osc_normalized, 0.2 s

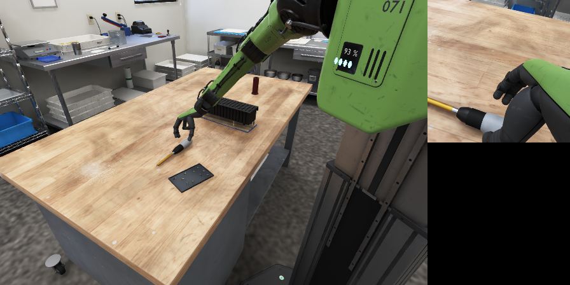R 194 -659 62, 31 27 -91, 53 -84 -7, 52, tips 15 13 124, 24 80 126, 6 80 125, -10 40 66. Base. Camera 449 217 606, -35 -77 -54, -91 42 0

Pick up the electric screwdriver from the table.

[-0.006, -0.004, -0.027, -0.027, -0.010, -0.014, -0.08, 0.000, 0.000, 0.000, 0.000, 0.000, 0.000, 0.000, 0.000, 0.000, 0.000, 0.000, 0.000, 0.000, 0.000, 0.000]
